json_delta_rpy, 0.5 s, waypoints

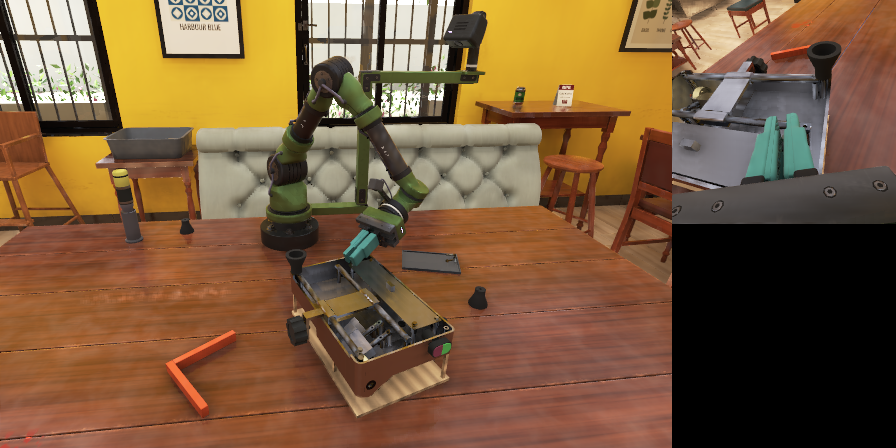R 359 125 130, 56 -72 -41, -79 -61 -1, 8. Camera 1075 -6 535, -90 12 -42, 13 99 1

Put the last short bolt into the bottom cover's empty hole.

{"arm": {"position": {"x": -1.5, "y": 2.0, "z": -1.9}, "rotation": {"roll": -5.8, "pitch": -4.2, "yaw": 0.0}, "grip": 0.00}}
